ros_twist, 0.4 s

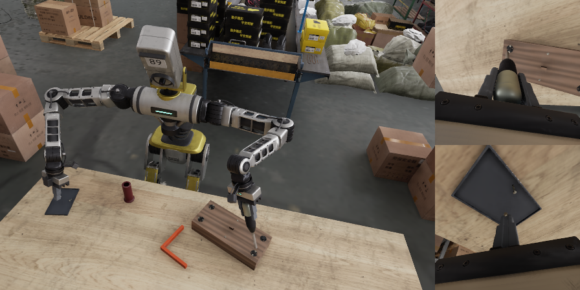R 418 -398 48, 30 -2 -95, 29 95 7, 0. L 440 429 240, 19 32 -93, -45 -81 -37, 36. Base. Camera 1074 384 1077, -75 -11 -65, -20 98 7

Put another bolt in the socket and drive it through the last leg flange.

right_twist: {linear: {x: 0.026, y: 0.227, z: 0.050}, angular: {x: 0.69, y: 0.37, z: -0.41}}
right_gripper: {position: 0.000}
left_twist: {linear: {x: 0.004, y: -0.159, z: 0.081}, angular: {x: -0.13, y: 0.12, z: -0.11}}
left_gripper: {position: 0.026}
cmd_vel: {linear: {x: 0.000, y: 0.000}, angular: {z: 0.000}}
